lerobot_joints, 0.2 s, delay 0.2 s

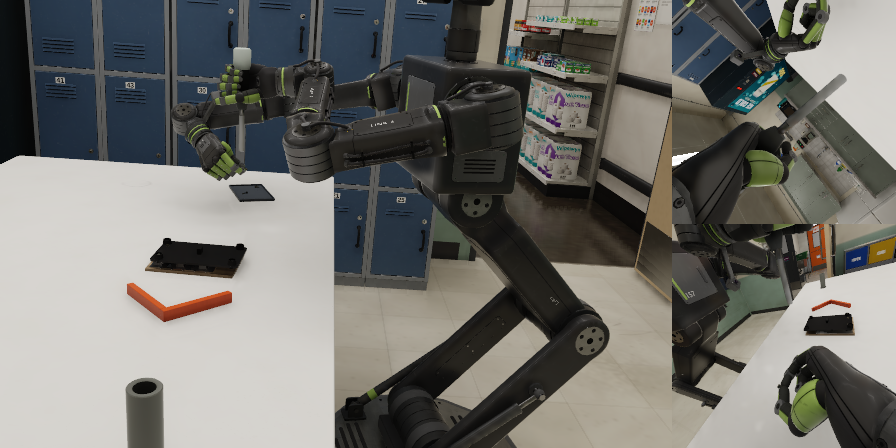R joints 71 43 -77 46 132 -114 -52, 420 -300 103, -78 14 -61, 17 99 0, 0, tips 18 41 106, 19 54 107, 7 45 64, -10 43 57, -22 41 52. L joints 74 -8 -75 102 -7 -93 -23, 505 -138 319, 92 38 -5, -37 92 12, 0, tips 35 -65 102, 20 -38 68, 6 -37 68, -9 -32 64, -22 -30 62. Torso joints 345. Base. Camera 553 1269 507, -22 -92 -31, -98 21 7
{"right_j1.pos": 70.8, "right_j2.pos": 42.9, "right_j3.pos": -77.3, "right_j4.pos": 45.9, "right_j5.pos": 132.1, "right_j6.pos": -113.8, "right_j7.pos": -52.3, "right_grip.pos": 0, "right_thumb_x.pos": 18.1, "right_thumb_y.pos": 40.5, "right_thumb_z.pos": 105.5, "right_index_x.pos": 19.5, "right_index_y.pos": 53.6, "right_index_z.pos": 107.1, "right_middle_x.pos": 6.6, "right_middle_y.pos": 44.6, "right_middle_z.pos": 64.4, "right_ring_x.pos": -9.9, "right_ring_y.pos": 42.7, "right_ring_z.pos": 57.3, "right_little_x.pos": -21.8, "right_little_y.pos": 40.9, "right_little_z.pos": 52.2, "left_j1.pos": 74.3, "left_j2.pos": -7.6, "left_j3.pos": -74.9, "left_j4.pos": 102.3, "left_j5.pos": -6.7, "left_j6.pos": -92.9, "left_j7.pos": -23.2, "left_grip.pos": 0, "left_thumb_x.pos": 35.1, "left_thumb_y.pos": -65.3, "left_thumb_z.pos": 101.8, "left_index_x.pos": 20.2, "left_index_y.pos": -38.5, "left_index_z.pos": 67.5, "left_middle_x.pos": 5.8, "left_middle_y.pos": -36.9, "left_middle_z.pos": 67.6, "left_ring_x.pos": -9.2, "left_ring_y.pos": -32.2, "left_ring_z.pos": 63.9, "left_little_x.pos": -21.7, "left_little_y.pos": -30.4, "left_little_z.pos": 61.7, "t1.pos": 344.9, "forward.pos": 0.0, "left.pos": 0.0, "turn_left.pos": 0.0}

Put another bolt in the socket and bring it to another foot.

{"right_j1.pos": 67.1, "right_j2.pos": 45.2, "right_j3.pos": -74.1, "right_j4.pos": 48.9, "right_j5.pos": 140.9, "right_j6.pos": -108.7, "right_j7.pos": -38.1, "right_grip.pos": 0, "right_thumb_x.pos": 18.6, "right_thumb_y.pos": 42.7, "right_thumb_z.pos": 104.5, "right_index_x.pos": 19.9, "right_index_y.pos": 50.7, "right_index_z.pos": 105.4, "right_middle_x.pos": 6.6, "right_middle_y.pos": 44.6, "right_middle_z.pos": 64.4, "right_ring_x.pos": -10.0, "right_ring_y.pos": 42.4, "right_ring_z.pos": 57.4, "right_little_x.pos": -21.3, "right_little_y.pos": 40.9, "right_little_z.pos": 52.6, "left_j1.pos": 74.3, "left_j2.pos": -7.7, "left_j3.pos": -74.6, "left_j4.pos": 102.3, "left_j5.pos": -6.4, "left_j6.pos": -93.0, "left_j7.pos": -23.3, "left_grip.pos": 0, "left_thumb_x.pos": 34.4, "left_thumb_y.pos": -68.1, "left_thumb_z.pos": 100.0, "left_index_x.pos": 21.8, "left_index_y.pos": -45.5, "left_index_z.pos": 55.6, "left_middle_x.pos": 5.2, "left_middle_y.pos": -42.9, "left_middle_z.pos": 57.6, "left_ring_x.pos": -10.2, "left_ring_y.pos": -43.0, "left_ring_z.pos": 52.7, "left_little_x.pos": -22.4, "left_little_y.pos": -41.3, "left_little_z.pos": 48.7, "t1.pos": 345.0, "forward.pos": 0.0, "left.pos": 0.0, "turn_left.pos": 0.0}
